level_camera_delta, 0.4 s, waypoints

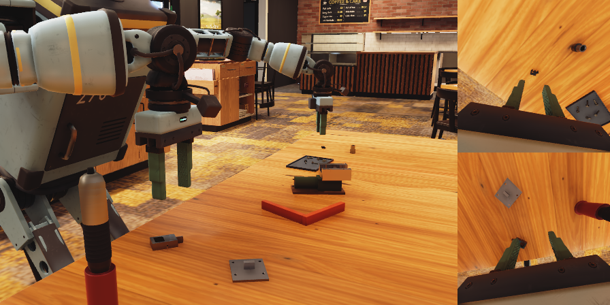R -90 218 679, 0 100 0, -47 0 -88, 58. L 323 303 1563, 1 100 0, 5 0 -100, 37. Base. Camera 369, 0 24 97, 100 1 0

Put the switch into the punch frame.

R500500500 L502509500500457500494 B500500500
